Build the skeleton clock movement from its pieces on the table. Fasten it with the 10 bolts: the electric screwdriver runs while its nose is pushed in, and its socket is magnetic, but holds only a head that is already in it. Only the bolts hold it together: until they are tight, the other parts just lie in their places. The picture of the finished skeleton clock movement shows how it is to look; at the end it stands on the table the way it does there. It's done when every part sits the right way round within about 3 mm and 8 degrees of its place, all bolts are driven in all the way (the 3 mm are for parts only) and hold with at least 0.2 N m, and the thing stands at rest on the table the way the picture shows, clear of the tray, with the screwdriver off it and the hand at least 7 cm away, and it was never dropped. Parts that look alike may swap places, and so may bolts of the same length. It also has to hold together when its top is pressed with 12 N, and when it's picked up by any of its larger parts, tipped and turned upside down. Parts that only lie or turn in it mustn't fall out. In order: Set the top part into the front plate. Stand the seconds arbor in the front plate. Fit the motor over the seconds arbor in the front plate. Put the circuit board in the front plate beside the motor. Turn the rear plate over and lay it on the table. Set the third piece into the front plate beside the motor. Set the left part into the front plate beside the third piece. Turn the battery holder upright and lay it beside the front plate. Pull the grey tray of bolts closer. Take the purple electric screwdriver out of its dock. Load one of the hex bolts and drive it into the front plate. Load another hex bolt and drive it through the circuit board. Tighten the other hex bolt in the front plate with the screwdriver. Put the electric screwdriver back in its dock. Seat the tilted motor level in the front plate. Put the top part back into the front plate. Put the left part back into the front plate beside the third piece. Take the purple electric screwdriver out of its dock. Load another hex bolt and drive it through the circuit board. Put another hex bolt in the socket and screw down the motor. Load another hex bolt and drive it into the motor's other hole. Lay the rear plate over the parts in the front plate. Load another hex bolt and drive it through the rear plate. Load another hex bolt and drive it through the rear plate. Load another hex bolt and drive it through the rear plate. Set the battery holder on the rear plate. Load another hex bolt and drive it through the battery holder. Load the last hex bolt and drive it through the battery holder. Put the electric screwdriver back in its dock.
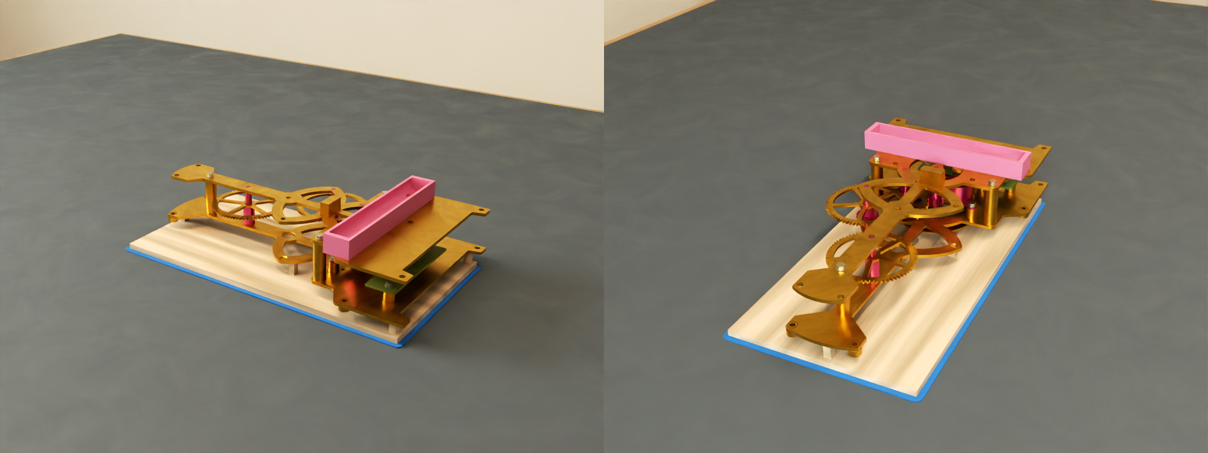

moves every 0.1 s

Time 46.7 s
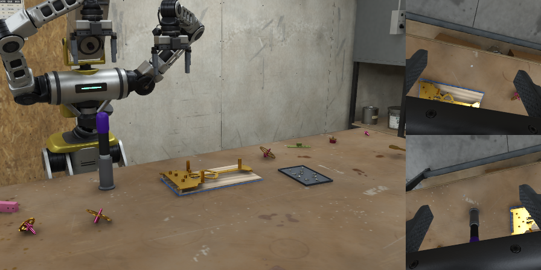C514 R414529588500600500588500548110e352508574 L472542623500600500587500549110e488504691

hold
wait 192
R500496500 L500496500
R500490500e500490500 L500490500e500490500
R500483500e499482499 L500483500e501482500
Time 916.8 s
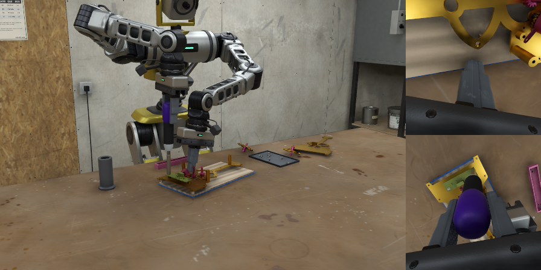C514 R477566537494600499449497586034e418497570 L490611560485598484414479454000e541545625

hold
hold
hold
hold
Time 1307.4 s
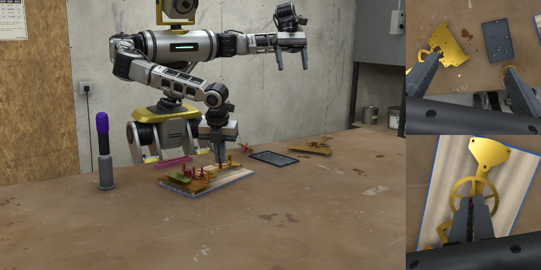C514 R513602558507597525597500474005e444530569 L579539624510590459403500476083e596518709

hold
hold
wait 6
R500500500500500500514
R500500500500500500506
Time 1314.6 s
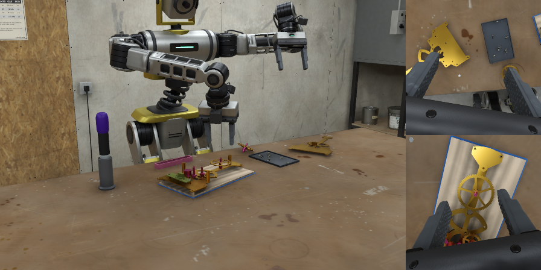C514 R513588558507597525597500474059e442523568 L579539624510590459403500476083e596518709

R501500500 L500500501 B500500505
R506500502500498500500 L503500506500499500500 B500500518
R516500507500496500500 L507500515500496500500 B500500536
R525500511500494500500 L510500524500494500500 B500500551
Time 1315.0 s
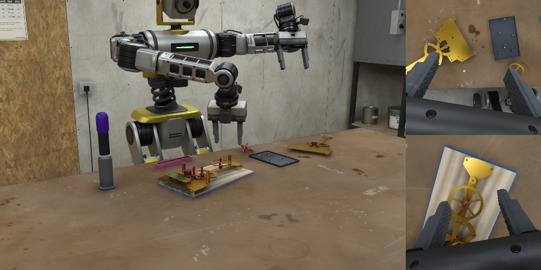C514 R523588562505597525598500482059e451523567 L583539633513591460405500468083e593518719

R526500513500494500500 L510500526500494500500 B500500559
R519500512500495500500 L506500521500495500500 B500500560
R508500506 L502500510 B500500554
R498500498500500500500 L499500498500500500500 B500500541
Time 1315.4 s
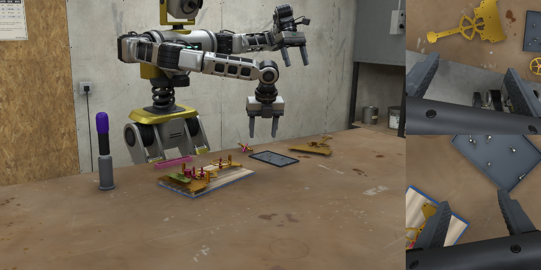C514 R549587579498597526600500507059e479524571 L591539662523590464416500446083e579518748

R488500489500504500500 L498500484500503500500 B500500523
R479500482500506499500 L497500474501506500500
R477500481500506499500 L495500472501507500500
R482500486500505500500 L496500478500505500500
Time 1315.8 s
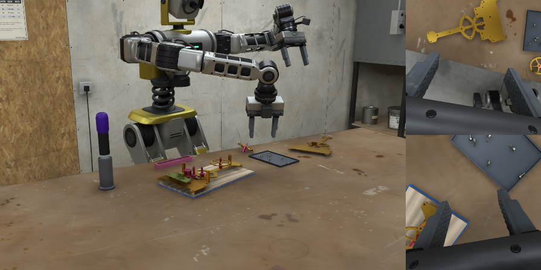C514 R547588577499597526600500505059e475523566 L591539660522591464415500448083e582518744

R490500494 L498500489
R496500498500501500500 L500500496500501500500
hold
hold
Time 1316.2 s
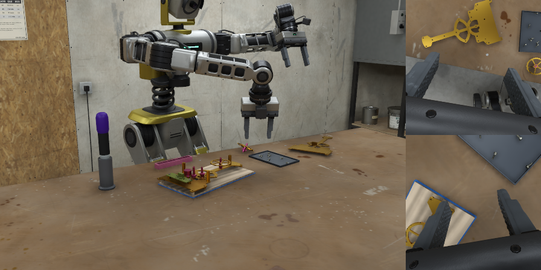C514 R543588574500597526600499501059e472523564 L590539655521591463413500451083e583518741

hold
hold
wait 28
R500494504499502500465
R501483512498505501500
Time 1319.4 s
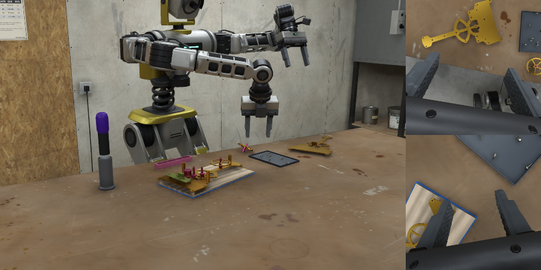C514 R543587575500597525600500500054e472522564 L590539655521591463413500451083e583518741

R501481524495510503500
R499491539492517505500
R498501549490522506500
R498503551489524507500
